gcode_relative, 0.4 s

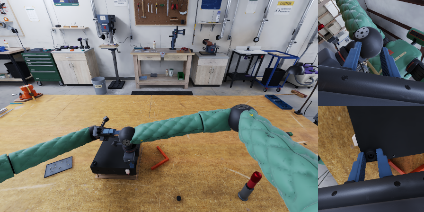R 617 151 892, 0 0 -100, 100 0 0, 23. L 663 221 1083, -39 -82 42, -52 57 64, 38. Camera 155 6 1568, 84 0 -54, 1 -100 0

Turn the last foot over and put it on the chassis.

T1 G91 G1 X0.1 Y-0.2 Z3.0 A0.0 B0.0 C0.0 S32.3
